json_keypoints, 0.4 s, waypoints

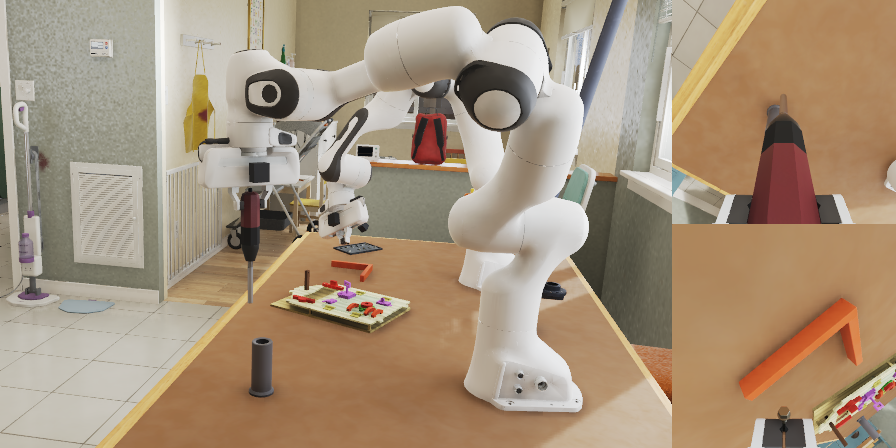R 498 -437 79, -20 53 -82, -73 48 48, 2. L 569 397 345, -3 3 -100, -75 -66 0, 34. Camera 208 1623 590, 15 -96 -22, -99 -16 4
{"right": {"points": [522.0, -501.4, 177.8, 506.4, -442.4, 73.9, 490.5, -432.1, 84.4]}, "left": {"points": [572.6, 393.0, 464.9, 548.2, 379.1, 345.1, 588.8, 415.0, 344.9]}}

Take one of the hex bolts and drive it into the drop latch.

{"right": {"points": [535.6, -468.5, 173.7, 508.9, -393.3, 83.6, 502.7, -380.9, 98.0]}, "left": {"points": [608.5, 306.6, 468.3, 597.6, 304.7, 348.4, 614.2, 315.9, 348.4]}}
